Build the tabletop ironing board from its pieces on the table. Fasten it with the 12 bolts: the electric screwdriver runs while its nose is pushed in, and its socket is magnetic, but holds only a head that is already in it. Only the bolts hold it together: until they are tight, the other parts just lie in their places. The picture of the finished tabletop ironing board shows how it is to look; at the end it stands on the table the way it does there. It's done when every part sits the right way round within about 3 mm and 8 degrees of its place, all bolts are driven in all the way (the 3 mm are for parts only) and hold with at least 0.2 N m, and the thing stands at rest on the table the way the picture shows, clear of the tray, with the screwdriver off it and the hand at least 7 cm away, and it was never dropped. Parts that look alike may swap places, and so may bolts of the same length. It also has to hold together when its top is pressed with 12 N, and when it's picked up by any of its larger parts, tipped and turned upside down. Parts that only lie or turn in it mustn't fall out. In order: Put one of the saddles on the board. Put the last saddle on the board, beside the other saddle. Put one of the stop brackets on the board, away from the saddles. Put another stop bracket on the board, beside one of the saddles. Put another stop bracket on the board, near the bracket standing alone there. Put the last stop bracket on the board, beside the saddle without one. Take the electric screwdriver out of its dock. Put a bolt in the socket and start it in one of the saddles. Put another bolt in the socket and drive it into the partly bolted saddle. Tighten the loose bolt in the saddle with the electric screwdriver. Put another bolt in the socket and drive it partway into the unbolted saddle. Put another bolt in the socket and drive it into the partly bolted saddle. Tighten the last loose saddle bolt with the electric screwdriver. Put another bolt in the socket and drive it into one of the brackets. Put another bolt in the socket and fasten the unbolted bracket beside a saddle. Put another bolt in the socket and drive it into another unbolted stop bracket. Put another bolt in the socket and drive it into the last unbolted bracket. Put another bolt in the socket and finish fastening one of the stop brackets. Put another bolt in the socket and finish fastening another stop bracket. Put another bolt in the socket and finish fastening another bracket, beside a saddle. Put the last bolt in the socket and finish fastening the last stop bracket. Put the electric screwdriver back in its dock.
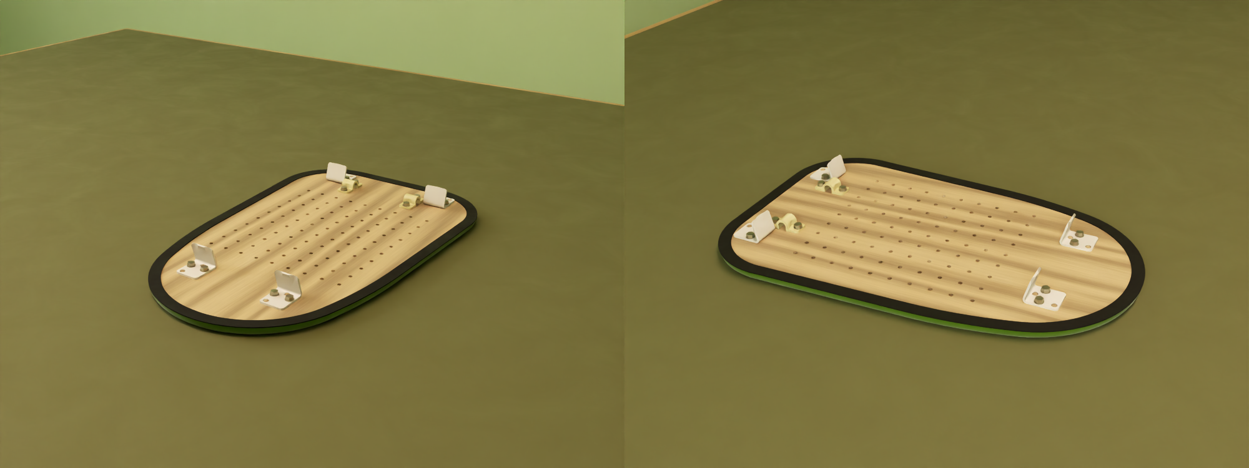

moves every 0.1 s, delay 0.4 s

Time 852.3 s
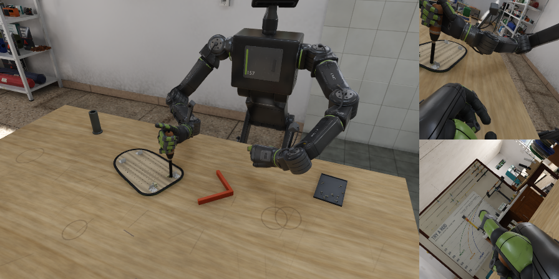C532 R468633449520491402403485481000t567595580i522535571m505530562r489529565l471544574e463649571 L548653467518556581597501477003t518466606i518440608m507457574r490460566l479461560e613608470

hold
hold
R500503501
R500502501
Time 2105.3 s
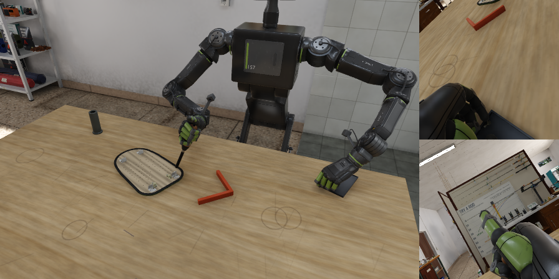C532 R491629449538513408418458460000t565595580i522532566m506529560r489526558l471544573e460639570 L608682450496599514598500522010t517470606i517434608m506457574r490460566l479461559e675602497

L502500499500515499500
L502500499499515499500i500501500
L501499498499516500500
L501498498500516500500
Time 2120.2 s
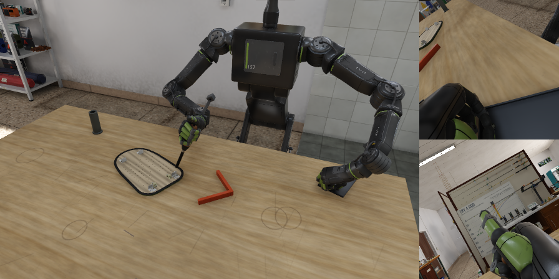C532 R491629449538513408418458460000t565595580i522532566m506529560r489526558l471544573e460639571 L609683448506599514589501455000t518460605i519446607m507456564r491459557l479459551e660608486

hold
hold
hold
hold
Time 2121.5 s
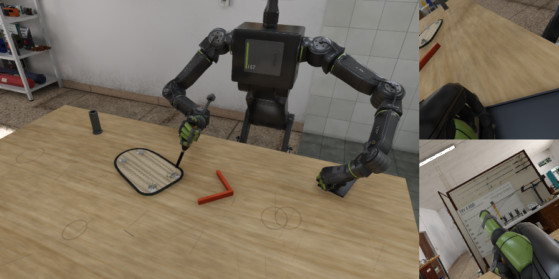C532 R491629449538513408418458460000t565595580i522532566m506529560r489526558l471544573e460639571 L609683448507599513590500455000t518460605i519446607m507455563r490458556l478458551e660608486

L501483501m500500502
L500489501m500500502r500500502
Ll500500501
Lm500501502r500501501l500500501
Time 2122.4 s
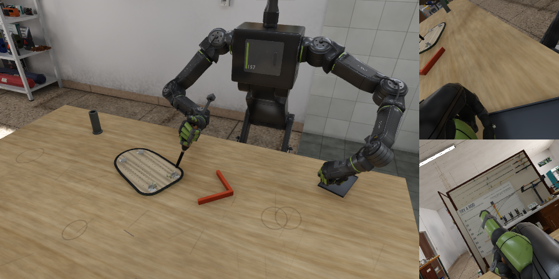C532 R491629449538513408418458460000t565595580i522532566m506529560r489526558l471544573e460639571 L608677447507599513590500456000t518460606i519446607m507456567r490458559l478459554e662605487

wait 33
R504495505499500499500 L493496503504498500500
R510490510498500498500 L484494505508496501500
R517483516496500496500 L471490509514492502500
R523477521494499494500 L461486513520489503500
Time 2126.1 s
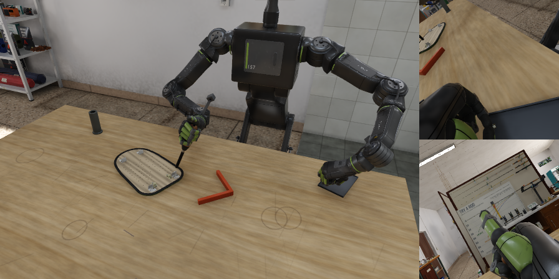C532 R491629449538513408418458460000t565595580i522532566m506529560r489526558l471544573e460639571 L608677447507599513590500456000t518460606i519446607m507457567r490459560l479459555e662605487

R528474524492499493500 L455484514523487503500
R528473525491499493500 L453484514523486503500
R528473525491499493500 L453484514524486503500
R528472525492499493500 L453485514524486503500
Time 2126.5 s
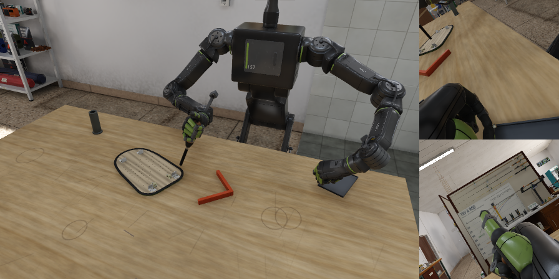C532 R497624454538507408416460462000t565595580i522532566m506529560r489526558l471544573e462641572 L599674451503596529593508464000t518460606i519446607m507457567r490459560l479459555e656608483

R529472525492500493500 L453485515524486503500
R530472526491500493500 L454485517524486503500
R530472526491499492500 L455486517523486504500
R529471525491499492500 L456487516523486504500
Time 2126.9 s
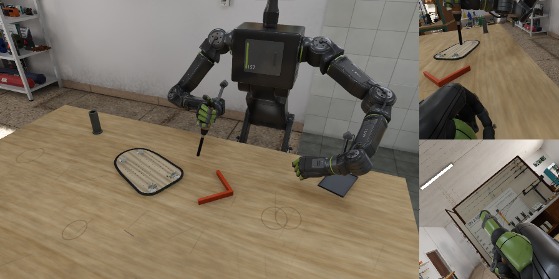C532 R509612464539490409413465466000t565595580i522532566m506529560r489526558l471544573e468647573 L579667458491579560597520489000t518460606i519446607m507457567r490459560l479459555e647613480

R529471524492499493500e527510489 L456489517523486503500
R530471524492499493500 L458490518523487503500
R530471524491499493500 L465491515519489503500
R528471522492499493500 L474494511513491502500
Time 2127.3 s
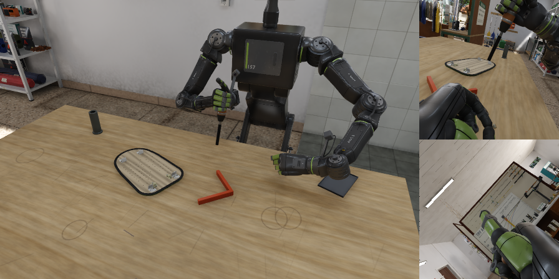C532 R522600474538474411409471470000t565595580i522532566m506529560r489526558l471544573e480653570 L559660466474553581596523516000t518460606i519446607m507457567r490459560l479459555e642619481

R522476518494499494500 L485496507507495501500
R516484513495499496500 L494498503503498500500
R509491508 L498499501
hold
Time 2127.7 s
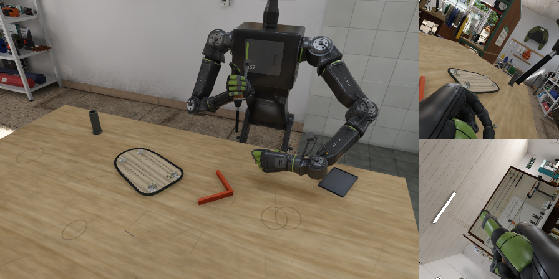C532 R535587484535460416407477473000t565595580i522532566m506529560r489526558l471544573e494657565 L542656473458526587591517539000t518460606i519447607m507457567r490459560l479459555e639626484

hold
R499499501499500500500
hold
hold
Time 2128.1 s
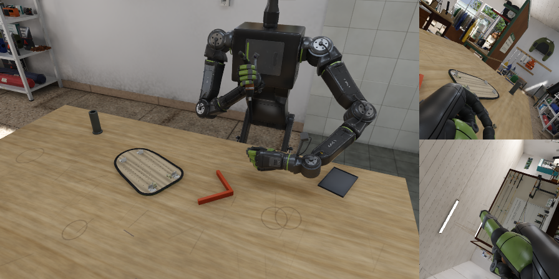C532 R542581488534453418406480473000t565595580i522532566m506529560r489526558l471544573e499657563 L539655474455522587589515543000t518460606i519447607m507457567r490459560l479459555e639626484

hold
hold
hold
hold
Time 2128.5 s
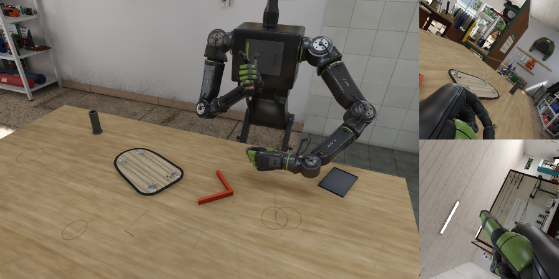C532 R542581488534452419406479473000t565595580i522532566m506529560r489526558l471544573e499657563 L539655474455522587589515542000t518460606i519447607m507457567r490459560l479459555e639626484

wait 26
Lt501499500
hold
hold
hold
hold
hold
hold
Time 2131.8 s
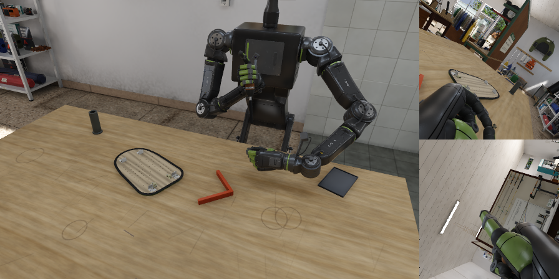C532 R542581488534452419406480473000t565595580i522532566m506529560r489526558l471544573e499657563 L539655474455522587589515542000t518460606i519447607m507457567r490459560l479459555e639626484

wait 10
Lt499498499
R500500502
R501507499e496500501 L499499501500504499500
R502517495 L498499501501509497500
R501526490 L497498501501514494500i500502499
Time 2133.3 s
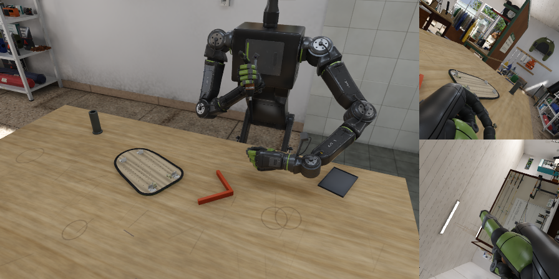C532 R541581488534452419406480473000t565595580i522532566m506529560r489526558l471544573e499657563 L539655474455522587589515542000t518460606i519447607m507457567r490459560l479459555e639626484

R500532487 L497498501501518492500m500500501
R501526489 L497498501501516493500
R501517493 L498498501501512495500
R501509497
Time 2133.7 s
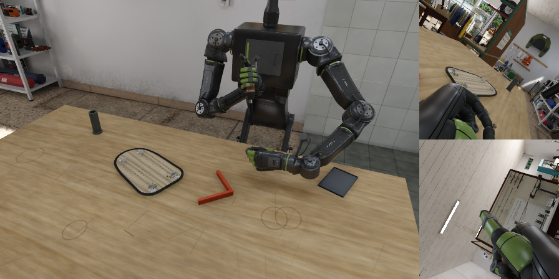C532 R542586486534452419406480473000t565595580i522532566m506529560r489526558l471544573e497658565 L539655474464522590593512535000t518460606i519446607m507456567r490459560l479459555e633624481

R501505500 L500498501500502499500
R500502501
hold
hold
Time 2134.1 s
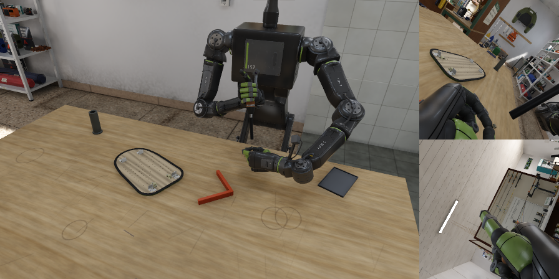C532 R542597482533452419406480473000t565595580i522532566m506529560r489526558l471544573e496658566 L539655474485523596599503515000t517460606i519446607m507457568r490459560l479459555e623622477

hold
hold
hold
hold
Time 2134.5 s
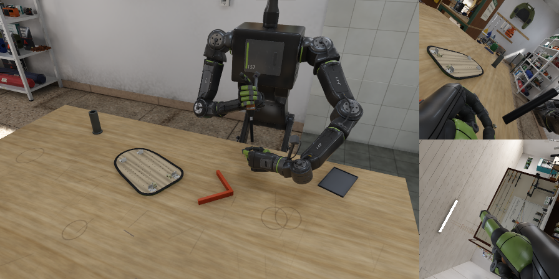C532 R542598481534452419406480473000t565595580i522532566m506529560r489526558l471544573e496658567 L539655474486523596599503514000t517460606i519446607m507457568r490459560l479459555e622621477

hold
hold
hold
hold
Lt501498499
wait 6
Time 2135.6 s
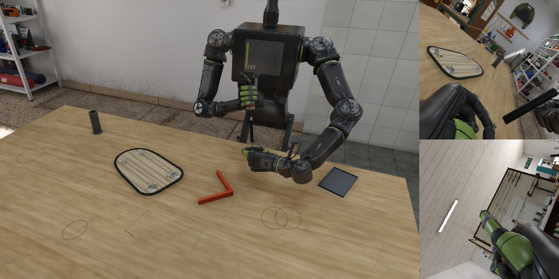C532 R542598481534452419406480473000t565595580i522532566m506529560r489526558l471544573e496658567 L539655474486523596599503514000t518460606i519446607m507457568r490459560l479459555e622621477

hold
hold
hold
hold
hold
hold
hold
hold
hold
hold
hold
hold
hold
hold
hold
hold
hold
hold
hold
Lt500498499
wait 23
R499499500
R499500500
R499502499
R499503499e497498498
R500504499
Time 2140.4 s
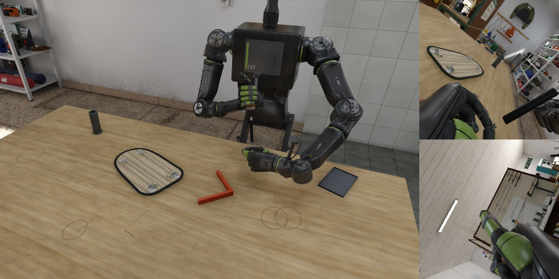C532 R542598481534452419406480473000t565595580i522532566m506529560r489526558l471544573e496658567 L539655474486523596599503514000t518460606i519446607m507457568r490459560l479459555e622621477

R500503500
R500501501
L499498502
hold
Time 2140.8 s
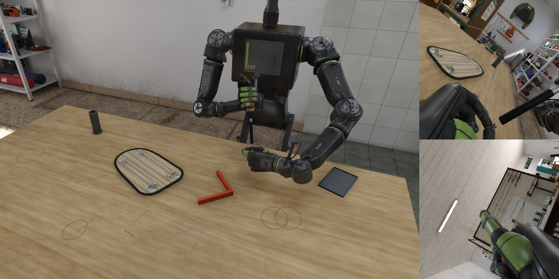C532 R542600480534452419406479473000t565595580i522532566m506529560r489526558l471544573e495658566 L539655474486523596599503514000t518460606i519446607m507457568r490459560l479459555e622621477

hold
hold
L500499501
hold
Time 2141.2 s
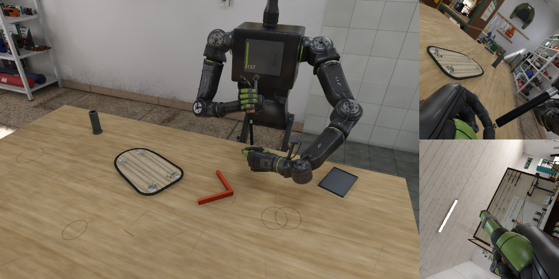C532 R542601480534452419406479473000t565595580i522532566m506529560r489526558l471544573e495658567 L539655474486523596599503514000t518460606i519446607m507457568r490459560l479459555e622621477

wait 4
Li500501500
hold
hold
Li501502499
hold
Li500502499
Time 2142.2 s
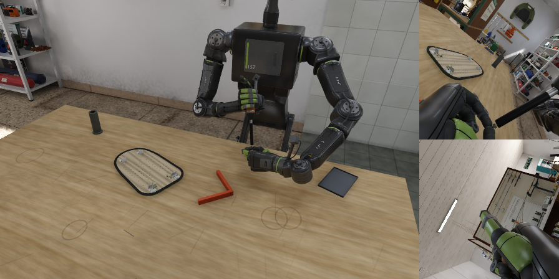C532 R542601480534452419406480473000t565595580i522532566m506529560r489526558l471544573e496658567 L539655474486523596599503514000t518459606i519446608m507457568r490459560l479459555e622621477

hold
hold
Lt500498499
hold
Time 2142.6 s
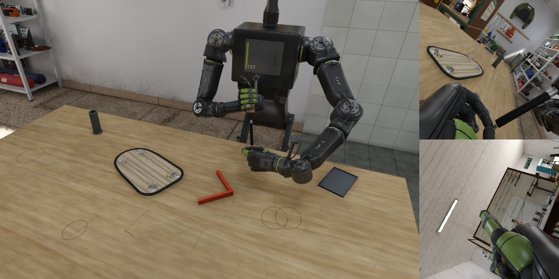C532 R542601480534452419406480473000t565595580i522532566m506529560r489526558l471544573e496658567 L539655474486523596599503514000t518459606i519446608m507457568r490459560l479459555e622621477

hold
hold
hold
hold
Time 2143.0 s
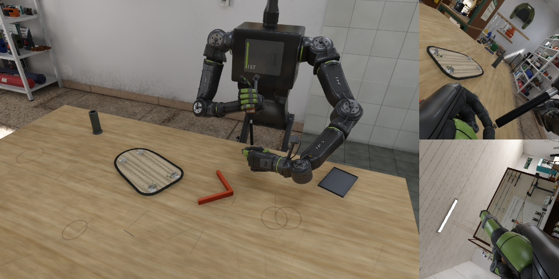C532 R542601480534452419406480473000t565595580i522532566m506529560r489526558l471544573e496658567 L539655474486523596599503514000t518459606i519446608m507457568r490459560l479459555e622621477

hold
hold
hold
hold
hold
hold
hold
hold
hold
hold
hold
hold
hold
hold
hold
hold
hold
hold
hold
R500498502
hold
R500499502
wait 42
R500500501
R500501500
R500501500
hold
Lt500499499
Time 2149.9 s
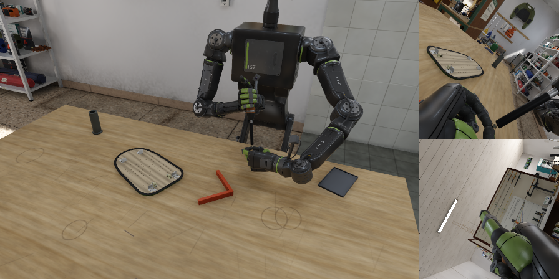C532 R543601480534452419406480473000t565595580i522532566m506529560r489526558l471544573e496658567 L539655474486523596599503514000t518459606i519446608m507457568r490459560l479459555e622621477

hold
hold
hold
hold
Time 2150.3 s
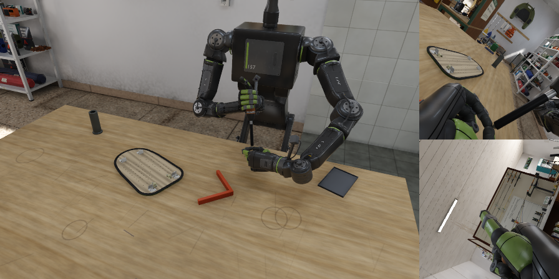C532 R543601480534452419406479473000t565595580i522532566m506529560r489526558l471544573e496658567 L539655474486523596599503514000t518459606i519446608m507457568r490459560l479459555e622621477

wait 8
L500499501499499501500
L500498501499493503500
L501498502499488505500
L502498502499489504500
L501498501499494502500
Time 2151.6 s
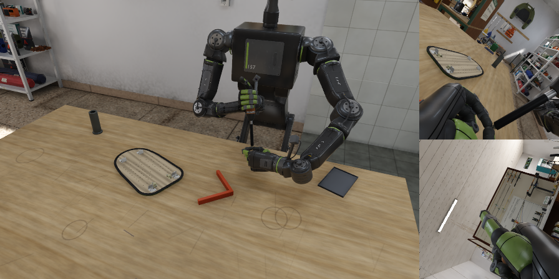C532 R543601480534452419406480473000t565595580i522532566m506529560r489526558l471544573e496658567 L539655474485523596599503515000t517460606i519447608m507457568r490459560l479459555e623621477

L498498501500504498500
L497499502501513495500
L496499501502517493500
L498499501502517493500
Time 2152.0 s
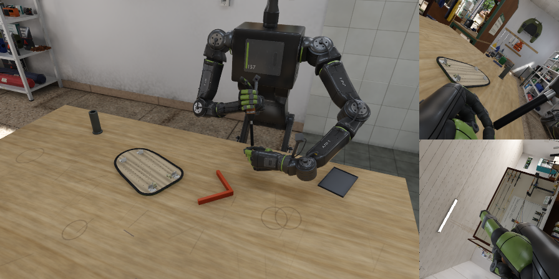C532 R543601480534452419406479473000t565595580i522532566m506529560r489526558l471544573e496658567 L539654474471523593596509528000t517460606i519447607m507457568r490459560l479459555e631623480

L499498502501514495500
L499498502501510496500
L500500501
L500502500500500500500
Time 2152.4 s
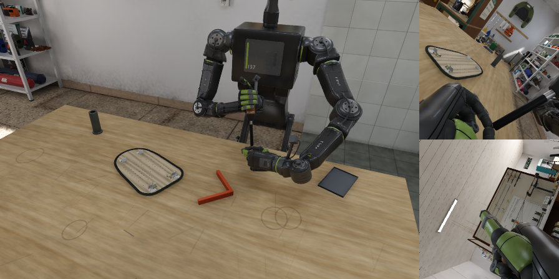C532 R542602480533452419406480473000t565595580i522532566m506529560r489526558l471544573e496658567 L539654474493522597600500507000t517460606i519447607m507457568r490459560l479459555e617620476

L501504499499495502500
L501504498498491503500
L502504498498490504500
L502505499499490504500
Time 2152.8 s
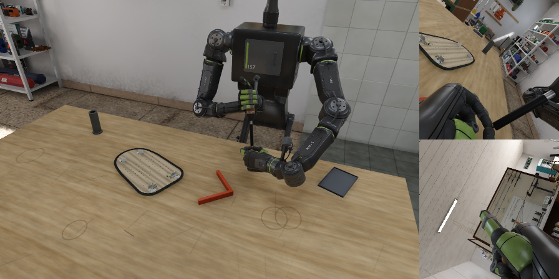C532 R543601480534452419406480473000t565595580i522532566m506529560r489526558l471544573e496658567 L540655474502522598600497499000t517460606i519447607m507457568r490459560l479459555e611620476

L501504500t500499500
L499498501500501500500
hold
hold
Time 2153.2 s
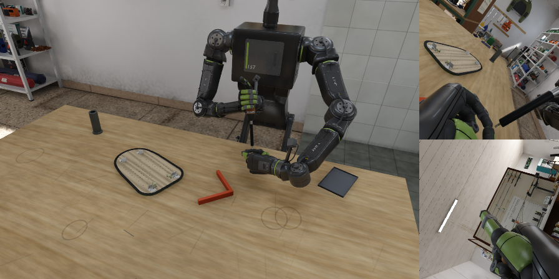C532 R543601480534452419406479473000t565595580i522532566m506529560r489526558l471544573e496658567 L540657473488523597599502512000t518459605i519447607m507457568r490459560l479459555e619622477

hold
hold
hold
hold
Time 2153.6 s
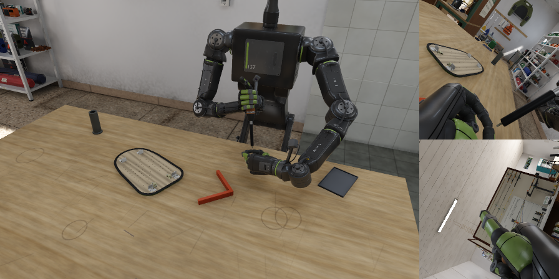C532 R542601480533452419406480473000t565595580i522532566m506529560r489526558l471544573e496658567 L539657473489523597599502511000t518459606i519447607m507457568r490459560l479459555e618622477

hold
hold
hold
hold
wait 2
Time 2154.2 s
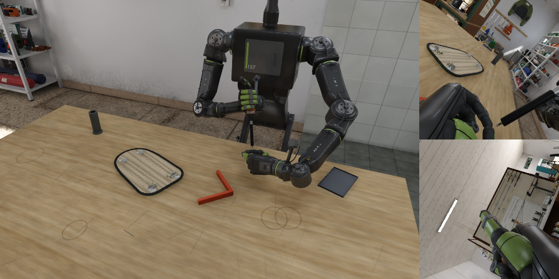C532 R543601480534452419406480473000t565595580i522532566m506529560r489526558l471544573e496658567 L540657473489523597599502511000t518459606i519447607m507457568r490459560l479459555e618622477

hold
hold
hold
hold
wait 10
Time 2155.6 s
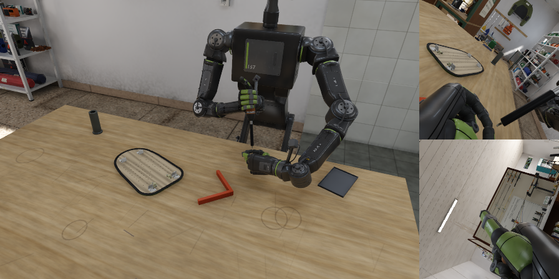C532 R543601480534452419406480473000t565595580i522532566m506529560r489526558l471544573e496658567 L540657473489523597599502511000t518459606i519447607m507457568r490459560l479459555e618622477

hold
hold
hold
hold
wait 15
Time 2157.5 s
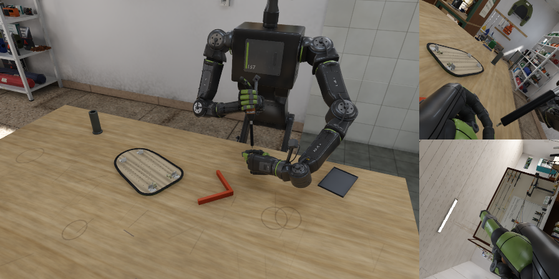C532 R543601480534452419406480473000t565595580i522532566m506529560r489526558l471544573e496658567 L540657473489523597599502511000t518459606i519447607m507457568r490459560l479459555e618622477

hold
hold
hold
hold
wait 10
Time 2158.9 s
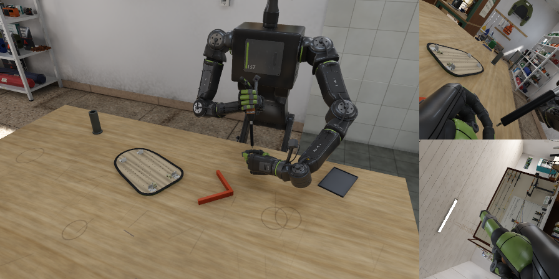C532 R543601480534452419406480473000t565595580i522532566m506529560r489526558l471544573e496658567 L540657473489523597599502511000t518459606i519447607m507457568r490459560l479459555e618622477

hold
hold
hold
hold
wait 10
